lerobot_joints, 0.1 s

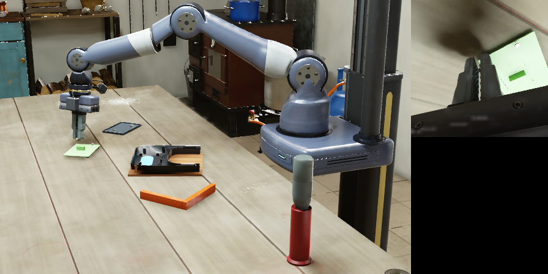R joints 26 71 33 9 72 -73, 676 -260 34, 12 11 -99, -70 72 -1, 6. Torso joints 430. Base. Camera 966 1583 604, -34 -89 -30, -94 35 -1
{"j1.pos": 25.7, "j2.pos": 71.5, "j3.pos": 33.1, "j4.pos": 8.8, "j5.pos": 72.1, "j6.pos": -72.5, "grip.pos": 5, "t1.pos": 430.0, "forward.pos": 0.0, "left.pos": 0.0, "turn_left.pos": 0.0}

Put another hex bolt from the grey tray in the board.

{"j1.pos": 25.9, "j2.pos": 71.7, "j3.pos": 33.4, "j4.pos": 10.3, "j5.pos": 71.6, "j6.pos": -73.3, "grip.pos": 3, "t1.pos": 430.0, "forward.pos": 0.0, "left.pos": 0.0, "turn_left.pos": 0.0}
